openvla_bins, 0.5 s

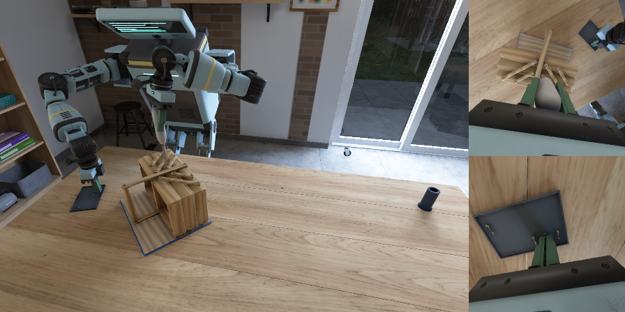R -572 140 1064, 0 84 54, -14 -54 83, 2. L -250 -100 828, -20 90 40, -61 -43 67, 33. Base. Camera 1468, 0 -84 -54

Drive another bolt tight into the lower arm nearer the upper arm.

128 118 123 128 128 128 10 128 128 128 128 128 128 0 128 128 128
